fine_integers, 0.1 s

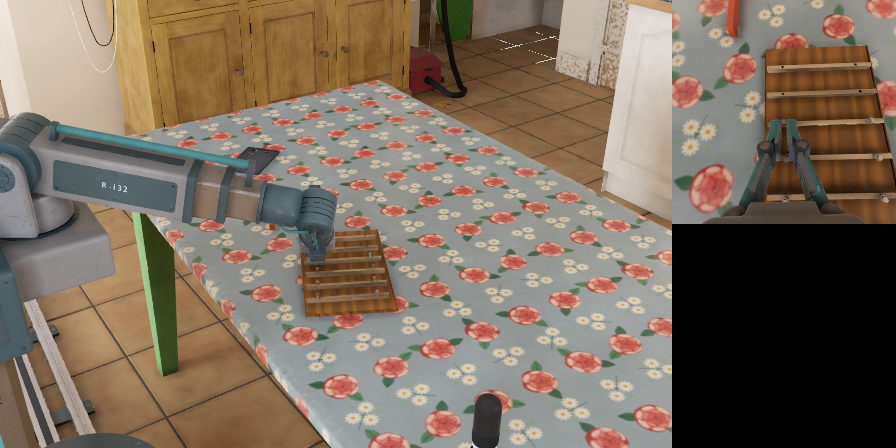R 551 -160 39, 28 55 -79, 90 -44 1, 6. Base. Camera -124 -1386 914, 44 75 -50, 86 -52 -2
55123,-16041,3932,-22823,-14215,-7906,627,0,0,0

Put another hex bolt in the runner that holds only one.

55130,-16141,3532,-22824,-14213,-7906,539,0,-3,0
